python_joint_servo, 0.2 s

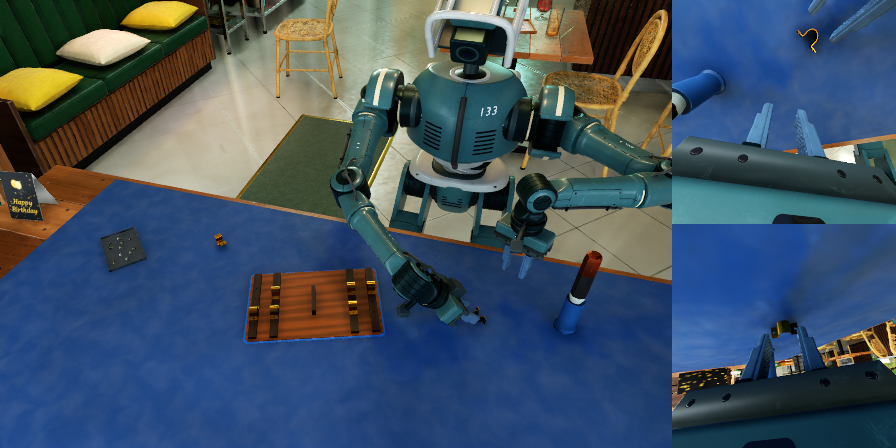R joints 75 1 -81 46 -62 81 94, 493 100 796, -41 58 -71, -82 -57 0, 34. L joints 92 49 -87 116 -87 94 43, 401 180 866, 0 0 -100, -42 -91 0, 30. Torso joints 271. Base. Camera 1258 72 1663, -72 -26 -64, -32 95 -3
right.servo_j([1.310, 0.024, -1.411, 0.810, -1.076, 1.405, 1.636])
right.gripper.move(0.034)
left.servo_j([1.611, 0.852, -1.523, 2.029, -1.514, 1.633, 0.746])
left.gripper.move(0.030)
torso.move(0.271)
base.move(0.000, 0.000, 0.000)

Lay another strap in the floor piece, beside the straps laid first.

right.servo_j([1.291, 0.009, -1.421, 0.814, -1.086, 1.379, 1.639])
